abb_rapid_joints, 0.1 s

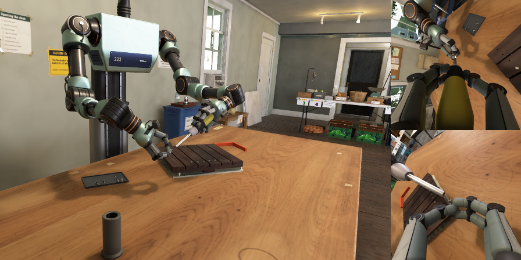R joints 22 9 74 56 -75 60, 616 -141 882, 35 70 -62, 50 -70 -51, 0, tips 0 -4 129, 12 3 130, -12 3 130. L joints 42 -6 51 55 -90 -67, 620 -16 962, -2 -87 -50, -32 48 -82, 23, tips 0 20 145, 12 -18 146, -12 -21 146. Torso joints 761. Base. Camera 1333 -724 1168, -70 68 -21, 69 72 5
T_ROB_R: MoveAbsJ [21.5,8.8,74.3,56.0,-75.2,60.3], vmax, fine, tool0;
T_ROB_R: g_MoveTo 0.0;
T_ROB_R: Set_thumb [0.0,-4.3,129.1];
T_ROB_R: Set_index [11.5,3.2,130.4];
T_ROB_R: Set_middle [-11.5,2.5,130.0];
T_ROB_L: MoveAbsJ [41.8,-5.6,51.5,55.5,-89.6,-66.7], vmax, fine, tool0;
T_ROB_L: g_MoveTo 22.9;
T_ROB_L: Set_thumb [0.0,20.2,145.3];
T_ROB_L: Set_index [11.5,-18.1,146.2];
T_ROB_L: Set_middle [-11.5,-21.5,146.0];
Set_torso [760.6];
Set_base [0.0,0.0,0.0];

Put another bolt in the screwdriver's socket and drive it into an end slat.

T_ROB_R: MoveAbsJ [22.2,8.2,74.4,54.2,-76.1,61.4], vmax, fine, tool0;
T_ROB_R: Set_thumb [0.0,-0.3,126.0];
T_ROB_R: Set_index [11.5,-0.6,128.4];
T_ROB_R: Set_middle [-11.5,0.0,128.6];
T_ROB_L: MoveAbsJ [41.7,-5.6,51.7,55.5,-89.7,-66.6], vmax, fine, tool0;
T_ROB_L: g_MoveTo 8.3;
T_ROB_L: Set_thumb [0.0,-1.8,136.0];
T_ROB_L: Set_index [11.5,-2.5,140.3];
T_ROB_L: Set_middle [-11.5,-5.0,140.3];
Set_base [0.0,0.1,0.0];
